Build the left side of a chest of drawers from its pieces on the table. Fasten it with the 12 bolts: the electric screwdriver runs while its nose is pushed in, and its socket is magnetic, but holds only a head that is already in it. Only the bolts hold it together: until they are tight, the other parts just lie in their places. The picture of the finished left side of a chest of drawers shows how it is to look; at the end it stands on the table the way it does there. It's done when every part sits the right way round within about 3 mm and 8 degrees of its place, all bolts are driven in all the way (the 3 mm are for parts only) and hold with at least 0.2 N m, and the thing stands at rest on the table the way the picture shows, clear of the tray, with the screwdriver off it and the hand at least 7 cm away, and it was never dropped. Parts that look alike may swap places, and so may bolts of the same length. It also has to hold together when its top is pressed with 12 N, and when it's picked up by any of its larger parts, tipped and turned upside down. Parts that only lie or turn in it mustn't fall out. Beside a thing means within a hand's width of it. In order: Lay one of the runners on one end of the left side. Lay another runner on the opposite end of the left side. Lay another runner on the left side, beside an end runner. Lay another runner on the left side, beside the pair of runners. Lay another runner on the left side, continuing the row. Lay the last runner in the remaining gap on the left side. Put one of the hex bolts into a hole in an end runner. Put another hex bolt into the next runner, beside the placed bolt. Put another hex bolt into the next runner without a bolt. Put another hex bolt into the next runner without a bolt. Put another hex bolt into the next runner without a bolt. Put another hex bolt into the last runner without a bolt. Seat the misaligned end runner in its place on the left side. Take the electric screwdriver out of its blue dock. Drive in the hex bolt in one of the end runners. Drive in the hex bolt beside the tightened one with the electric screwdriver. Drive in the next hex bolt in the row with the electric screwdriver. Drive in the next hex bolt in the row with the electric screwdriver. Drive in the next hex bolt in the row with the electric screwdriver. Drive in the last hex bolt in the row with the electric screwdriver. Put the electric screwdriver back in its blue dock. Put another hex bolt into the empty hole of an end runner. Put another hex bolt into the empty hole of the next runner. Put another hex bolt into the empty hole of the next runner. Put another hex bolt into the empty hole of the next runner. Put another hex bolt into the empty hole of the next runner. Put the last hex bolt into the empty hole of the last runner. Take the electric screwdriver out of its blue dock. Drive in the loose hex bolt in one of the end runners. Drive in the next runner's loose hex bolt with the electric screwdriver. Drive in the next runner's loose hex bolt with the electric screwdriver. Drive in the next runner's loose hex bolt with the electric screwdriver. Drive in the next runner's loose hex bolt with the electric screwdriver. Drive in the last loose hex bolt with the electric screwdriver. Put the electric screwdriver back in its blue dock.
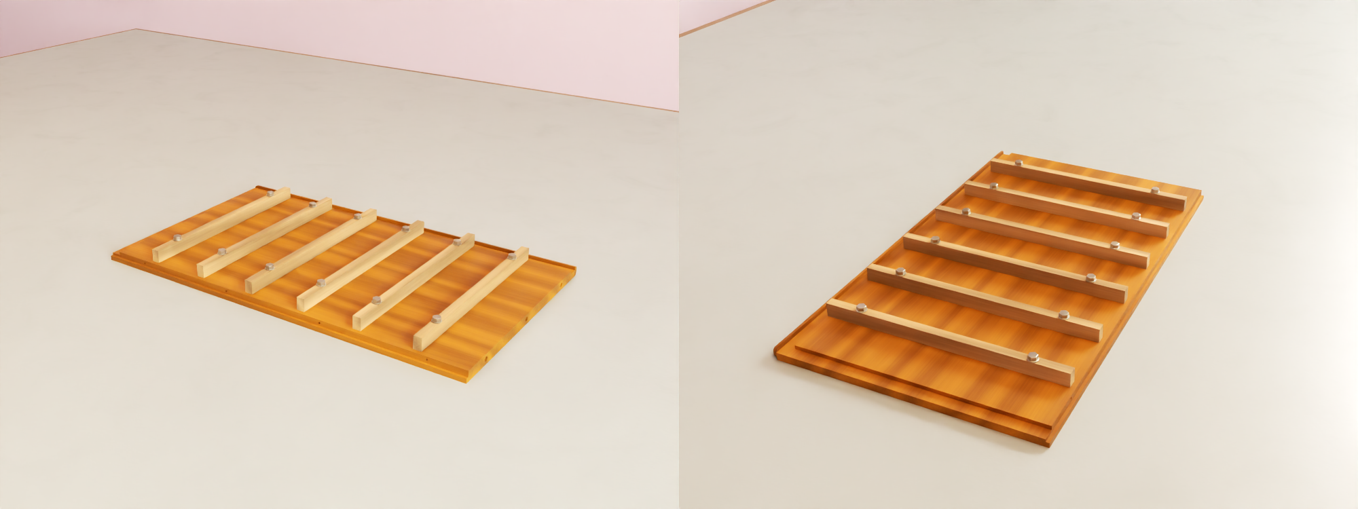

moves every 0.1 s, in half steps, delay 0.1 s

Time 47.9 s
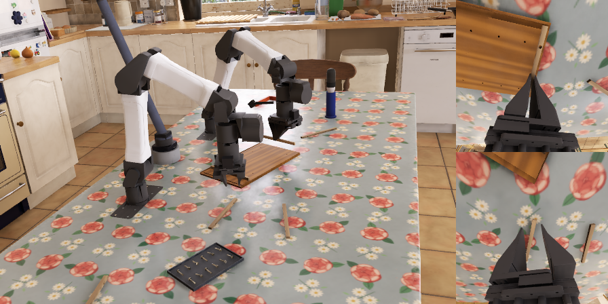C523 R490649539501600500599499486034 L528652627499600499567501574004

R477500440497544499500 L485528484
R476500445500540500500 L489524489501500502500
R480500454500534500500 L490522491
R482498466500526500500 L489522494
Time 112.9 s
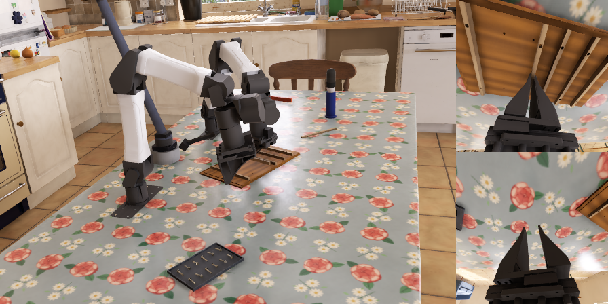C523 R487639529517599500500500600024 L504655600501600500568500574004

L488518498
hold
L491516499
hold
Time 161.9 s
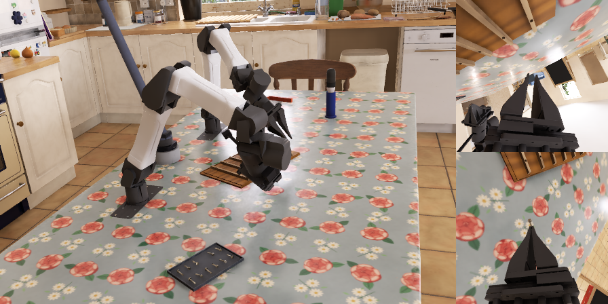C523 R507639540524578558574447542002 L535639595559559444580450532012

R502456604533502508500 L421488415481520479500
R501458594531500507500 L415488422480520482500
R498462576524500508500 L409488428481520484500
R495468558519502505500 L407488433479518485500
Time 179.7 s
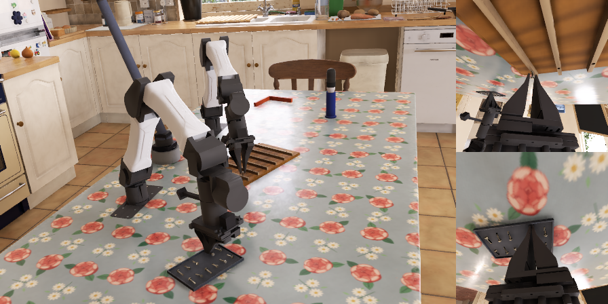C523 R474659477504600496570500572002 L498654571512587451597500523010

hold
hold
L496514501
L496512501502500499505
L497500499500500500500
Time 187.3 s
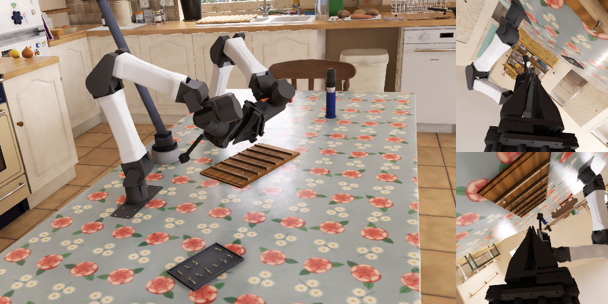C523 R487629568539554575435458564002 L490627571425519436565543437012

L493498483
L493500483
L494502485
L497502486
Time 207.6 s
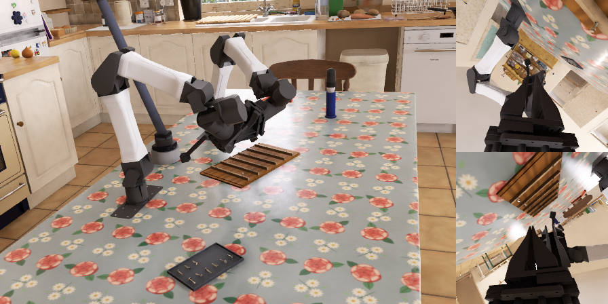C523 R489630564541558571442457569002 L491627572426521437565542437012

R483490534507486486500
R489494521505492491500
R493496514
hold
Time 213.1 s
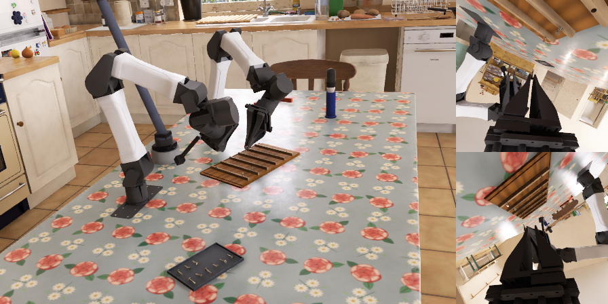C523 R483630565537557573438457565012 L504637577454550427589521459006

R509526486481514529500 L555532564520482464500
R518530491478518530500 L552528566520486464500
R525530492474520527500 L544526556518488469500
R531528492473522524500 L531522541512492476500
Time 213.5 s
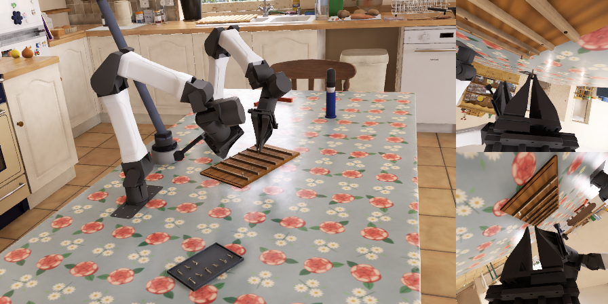C523 R485636562533572561455455577012 L513643587474566430595505470006

R534526493472524522500 L514528525509494486500
R536526494473526519500 L499536509507498495500
R539524495474528515500 L496532500504498499500
R544520498473530513500 L494528496
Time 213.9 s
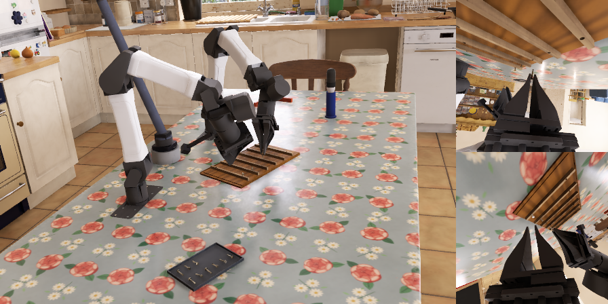C523 R491641561531585543476464590012 L515648590479570432596502473006

R546520501473532508500 L492526497504500500500
R546520503474534506500 L491526499
R547520505475534503500 L493524498
R552518507476534499500 L496518500
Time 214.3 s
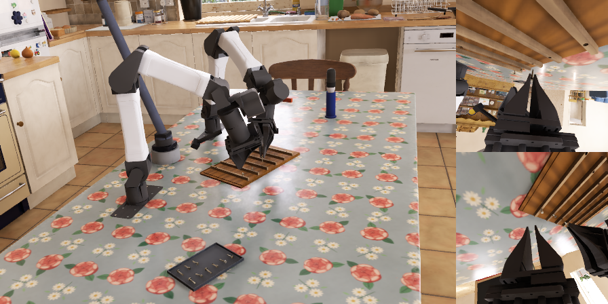C523 R498645562533592522498477597012 L514650589479571433596502472006

R554514511477536496500 L496516500
R555510513478536494500
R553508514481536490500
R553508514482534488500
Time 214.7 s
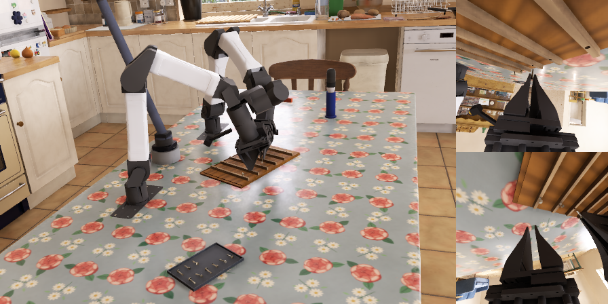C523 R506647564538592502521489597012 L514650589479571432596502472006

R544506515486528486500
R538504515489522487500
R528502511493514492500
R520500507496508495500
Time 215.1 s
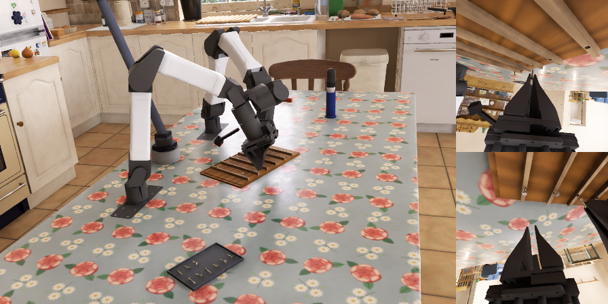C523 R512648566543590490535494594012 L514650589479571432596502472006

R515500505
hold
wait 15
R510498505499502498518
R510498492 L496514500
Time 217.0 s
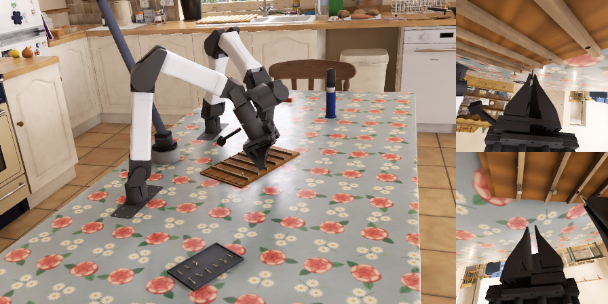C523 R513648566543590489536495593012 L514650589479571432596502472006

R509500473499502503500 L496516500
R510500449498504507500 L493518498
R513498424498506512500 L494520500
R514496404499510513500 L494520500
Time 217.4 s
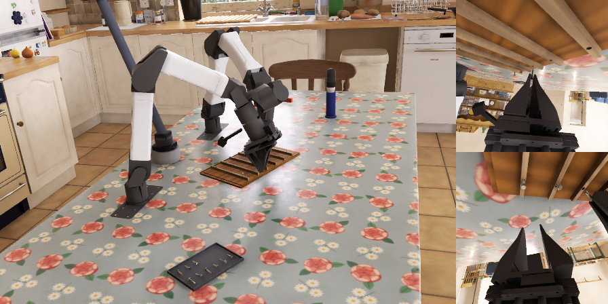C523 R514648560541590487537496593030 L514651589479571432596502472006

R509496393498510516500 L496518500
R501498388500510515500
R495500388500510517500
R488502389502510516500
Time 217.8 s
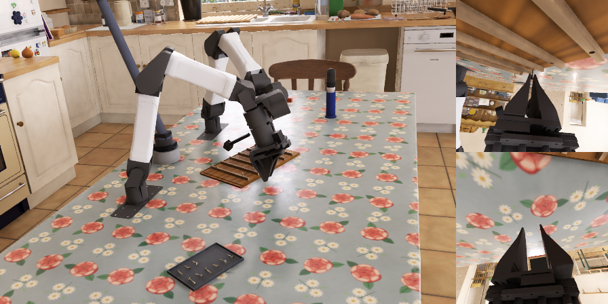C523 R515647540532593483544501590030 L513652588479571432596502472006

R486502389504510516500
R478502388505510513500
R470502391505510513500
R460500393507510512500
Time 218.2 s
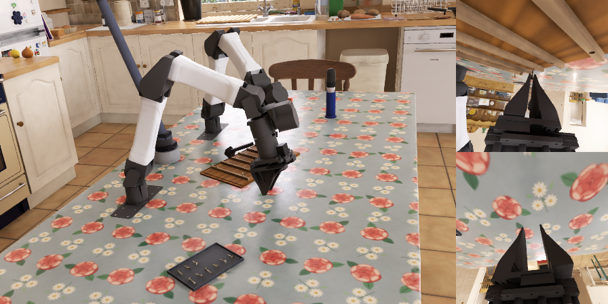C523 R512647519522596482550504586030 L513652588479571432596502472006

R456500393508510514500
R450500395510510513500
R445500399509508512500
R439500406510508509500
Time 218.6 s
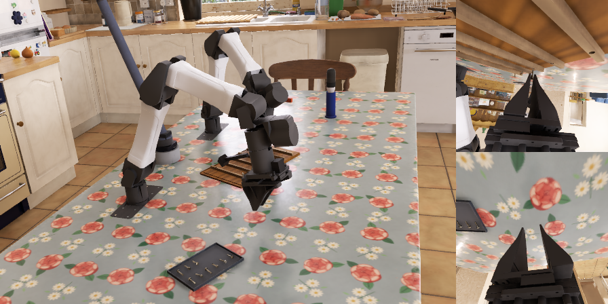C523 R503647500513598485555505583030 L513652588479571433596502472006

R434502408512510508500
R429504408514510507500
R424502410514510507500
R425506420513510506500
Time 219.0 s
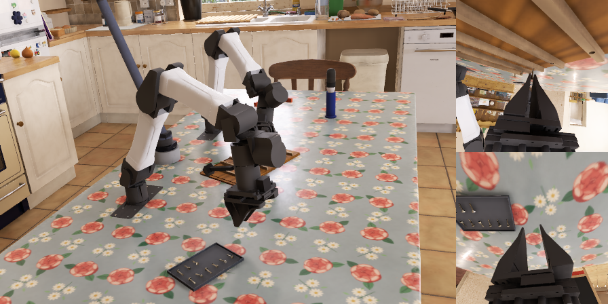C523 R491647482507599490560503580030 L513652588479571433596502472006

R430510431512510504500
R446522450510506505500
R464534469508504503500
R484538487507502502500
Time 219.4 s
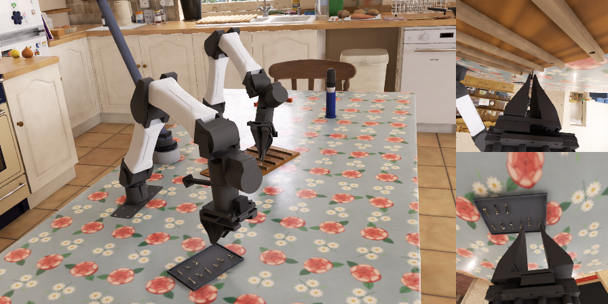C523 R479649470504600496565501576030 L513652588479571433596502472006

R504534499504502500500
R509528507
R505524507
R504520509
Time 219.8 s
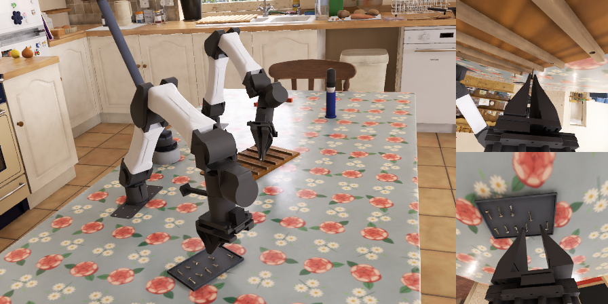C523 R478653469504600496566500575030 L513652588479571433596502472006

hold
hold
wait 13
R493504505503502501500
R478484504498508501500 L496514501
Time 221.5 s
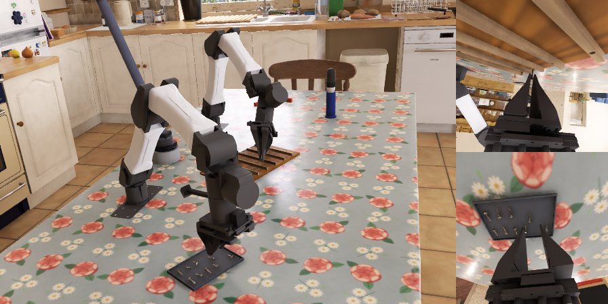C523 R479654469504600497566500576030 L513652588479571433596502472006

R467470509497512499500 L496516501
R458464508496516500500 L498518501
R463472504495516498500 L498518501
R474488506496514500500
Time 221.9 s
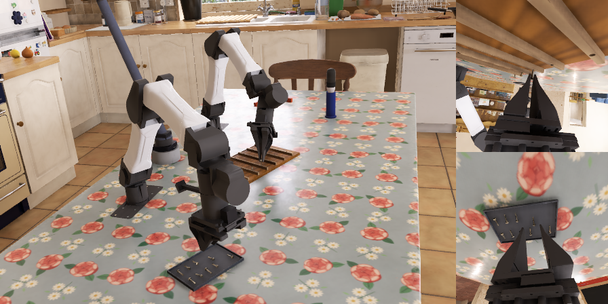C523 R473650471503600496571500571030 L513653588479571433596502472006

R488508509498508501500 L496516501
R501528513501502504500
R503530512503500503500
R505522507
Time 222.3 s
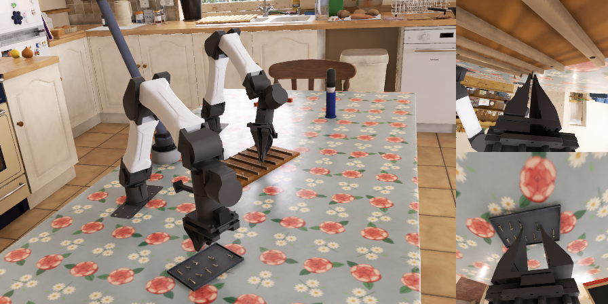C523 R472653472503600496573500568030 L513653588479571432596502472006

R504518505
hold
hold
R501516508
hold
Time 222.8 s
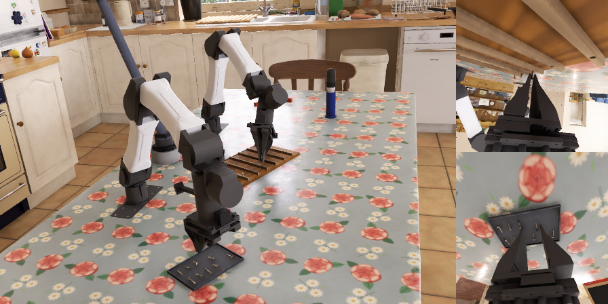C523 R472653472503600496573500568030 L513653588479571432596502472006

hold
hold
hold
hold
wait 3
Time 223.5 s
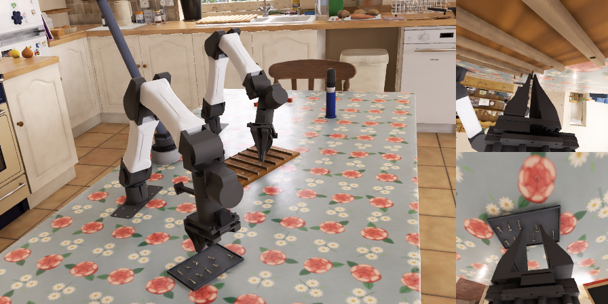C523 R472654472503600496573500568030 L513653588479571432596502472006

hold
hold
R502516506503500503496
R503518507503496503500
R505520507504494500496 L498516501503498501504
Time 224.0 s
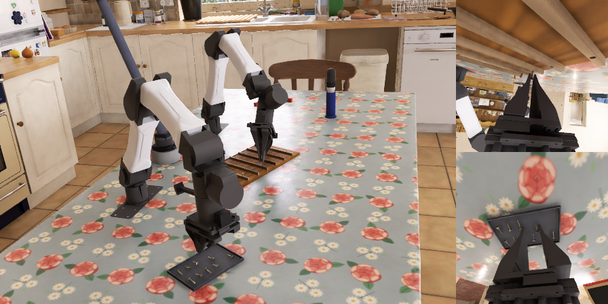C523 R472654472503600497573500569026 L513653588479571432596502472006

R507522506504492500500
R507524506504492500496
R507526508503496501500 L497512503502500499500
R506526509503498501496
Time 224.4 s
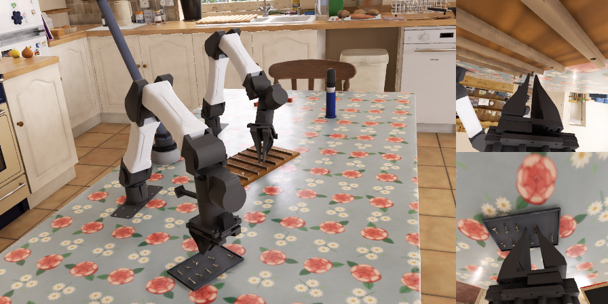C523 R473656473503600497570500571018 L513654588479571432596502473010

R505528507503500501500
R505528507503500501496 L498510501
R505526507 L498508501
R505522507503500501497 L500502500502500499505
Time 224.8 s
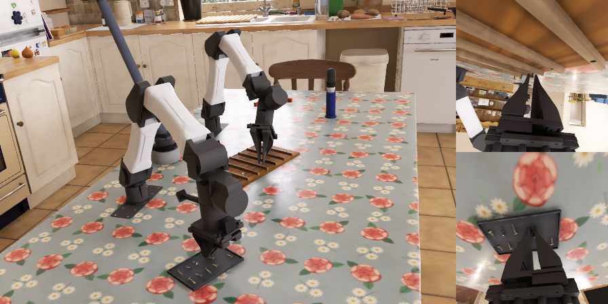C523 R474659473503600497570500571010 L513654588479571432596502472010

L501488497499500498500
R502516506503500501497 L502474495497500497500
L506460493
L506448493
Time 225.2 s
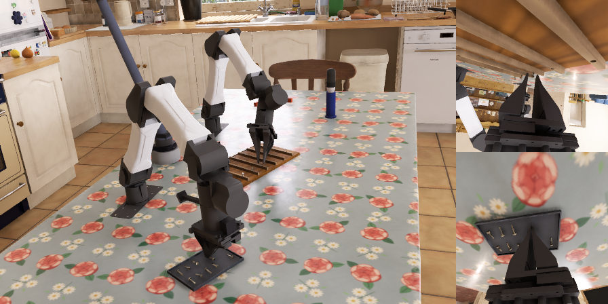C523 R474659473503600497570500571002 L513653589479571433596503473015

L504442494
L502446495
R502516506503500501505 L503462497
L506476498
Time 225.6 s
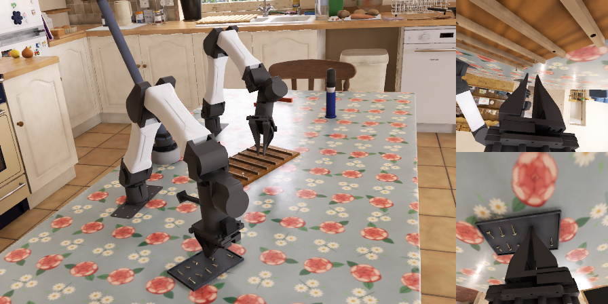C523 R474659473503600497570500571002 L513646588479570432596502472015

hold
L501484497
hold
L506484498497500497500
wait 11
R502514506 L501484497497500497497
R505494502499500498500 L494486491495502504500
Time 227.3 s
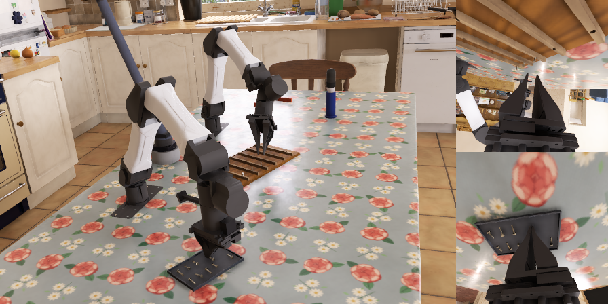C523 R474659473503600497570500571002 L513646588479571432596502472014

R509470496497500497500 L488488485494504513500
R515448500498496494500 L473476474492510523500
R522434506496492491500 L465466466488512529500
R533438528499484486500 L458458465485514534500
